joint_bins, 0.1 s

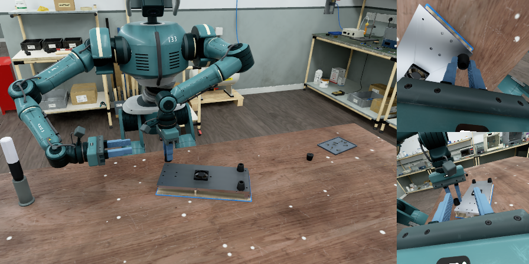R joints 54 59 -79 85 -6 64 -114, 449 -165 171, 0 100 0, 100 0 0, 44. L joints 95 7 -114 94 -87 67 4, 399 -26 84, 0 0 -100, -99 -14 0, 23. Torso joints 377. Base. Camera 1296 -184 656, -85 26 -47, 29 96 1

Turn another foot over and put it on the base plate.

128 128 128 128 128 128 128 102 126 128 127 127 127 127 128 2 128 128 128 128
